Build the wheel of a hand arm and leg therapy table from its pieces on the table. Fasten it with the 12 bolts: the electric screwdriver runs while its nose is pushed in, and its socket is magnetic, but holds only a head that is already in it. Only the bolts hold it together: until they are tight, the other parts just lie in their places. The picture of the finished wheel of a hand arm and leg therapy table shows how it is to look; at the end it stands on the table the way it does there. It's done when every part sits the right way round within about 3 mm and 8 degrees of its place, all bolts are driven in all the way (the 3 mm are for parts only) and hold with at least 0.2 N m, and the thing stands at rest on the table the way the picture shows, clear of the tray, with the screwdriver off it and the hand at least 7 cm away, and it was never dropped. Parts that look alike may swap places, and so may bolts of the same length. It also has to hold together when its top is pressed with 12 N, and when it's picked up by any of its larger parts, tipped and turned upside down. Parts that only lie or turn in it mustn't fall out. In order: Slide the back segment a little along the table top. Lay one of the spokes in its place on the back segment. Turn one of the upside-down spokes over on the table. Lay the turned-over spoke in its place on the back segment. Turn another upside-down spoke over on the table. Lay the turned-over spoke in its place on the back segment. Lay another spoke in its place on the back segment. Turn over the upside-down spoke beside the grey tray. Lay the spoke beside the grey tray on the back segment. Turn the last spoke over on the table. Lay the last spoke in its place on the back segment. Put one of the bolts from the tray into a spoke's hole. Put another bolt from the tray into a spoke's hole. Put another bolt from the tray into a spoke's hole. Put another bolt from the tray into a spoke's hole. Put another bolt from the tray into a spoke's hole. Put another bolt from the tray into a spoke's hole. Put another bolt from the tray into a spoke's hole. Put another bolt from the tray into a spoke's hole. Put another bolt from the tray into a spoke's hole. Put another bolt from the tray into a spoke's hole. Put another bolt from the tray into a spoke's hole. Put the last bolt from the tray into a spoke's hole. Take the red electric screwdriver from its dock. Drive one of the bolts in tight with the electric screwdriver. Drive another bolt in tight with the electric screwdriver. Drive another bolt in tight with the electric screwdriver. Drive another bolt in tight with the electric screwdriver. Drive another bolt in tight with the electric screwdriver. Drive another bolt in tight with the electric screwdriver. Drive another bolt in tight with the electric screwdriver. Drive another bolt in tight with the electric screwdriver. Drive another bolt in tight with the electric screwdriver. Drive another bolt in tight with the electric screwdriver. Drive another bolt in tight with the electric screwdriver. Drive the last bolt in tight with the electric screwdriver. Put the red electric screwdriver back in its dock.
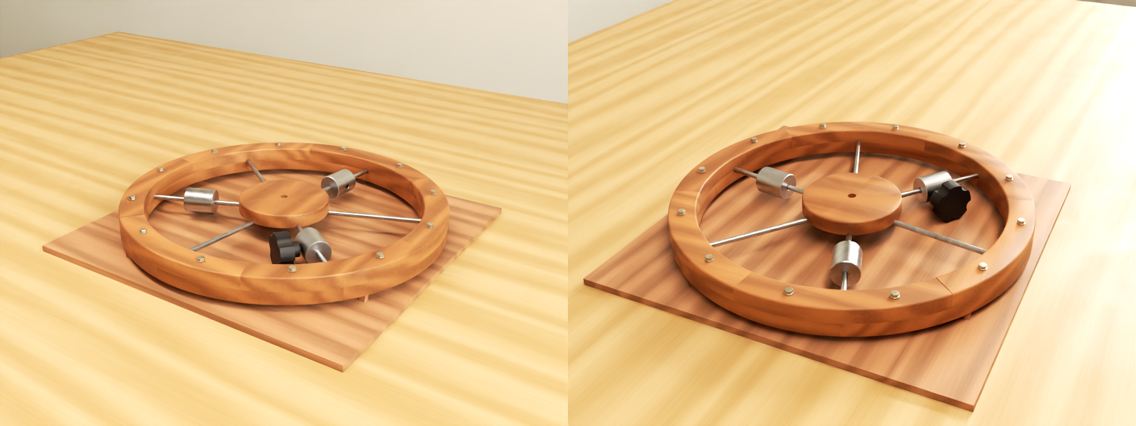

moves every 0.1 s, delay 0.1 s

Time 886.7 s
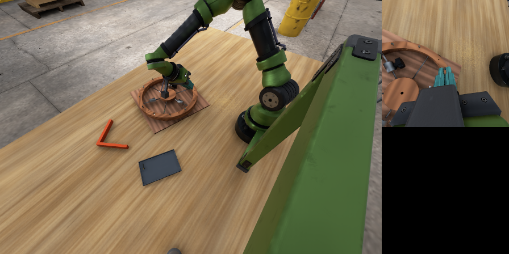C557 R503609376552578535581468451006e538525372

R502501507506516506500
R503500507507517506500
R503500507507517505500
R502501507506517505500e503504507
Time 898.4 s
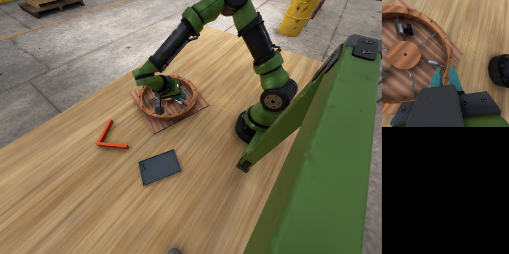C557 R492610357542579545590458491020e528525361

R493499488495483494503
R493499488496484494500e493503494
R494499488496484493500
R494500488496483493500
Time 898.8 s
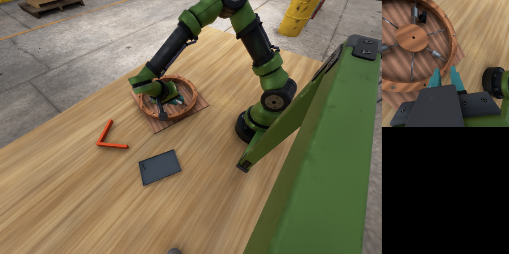C557 R489609351537579549585450516026e526526358

R494501488496483493500
R494501488496483493500
R494500488497484493500
R494499487497484493500
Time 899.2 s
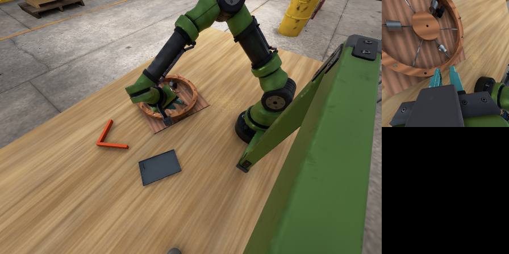C557 R487609346532578554572443540023e523526353

R495500487497483492500
R494500488497483492504e494503493
R493500488497484492500
R493500487497484492500
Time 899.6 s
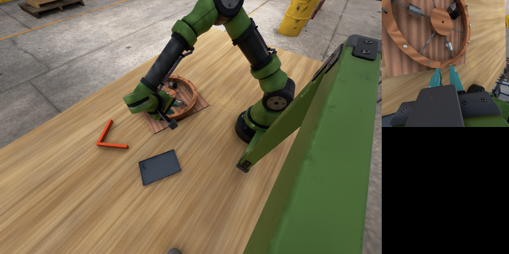C557 R484609340527577558549437560027e521527350

R493500488498483492497
R493500489498483492500
R494499488498484492500
R494499488498484492500
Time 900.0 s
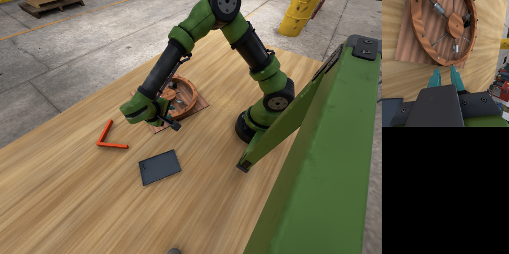C557 R481609335522576561528435571024e519528345

R493499488498484492500
R493499488499484492500
R494500488499484491500e495503492
R494500488499484491500
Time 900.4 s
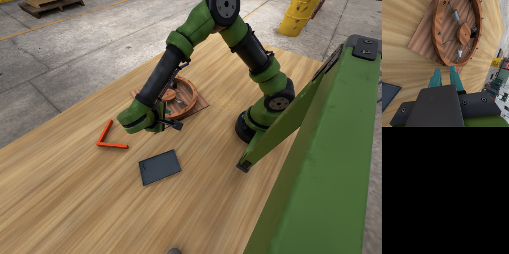C557 R478609330516575565501434576024e517529340

R494500487499483491500
R494500487500483491500
R493500487500484491500
R493500487500484491500
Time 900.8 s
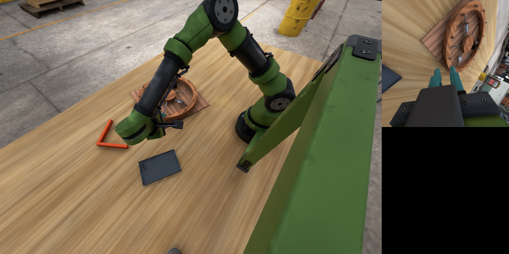C557 R475609323510573567470438572024e516529335

R493500487500484491500
R493501487500484491500
R493501487500484491500
R493501486501484491500e496505491
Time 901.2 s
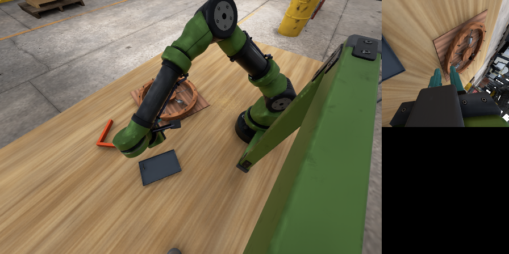C557 R473609318504572569448443563024e515530330

R493501486501484491500
R494502486501484491500
R494502486502484491500
R493503486502484490500
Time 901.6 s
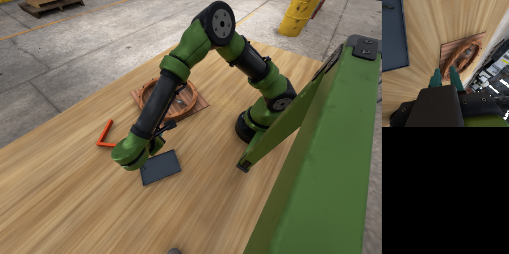C557 R470610312496571570425451545024e514532325

R493503486502485490500
R493503486502485491500
R493503486502484491500
R493504486503484491500
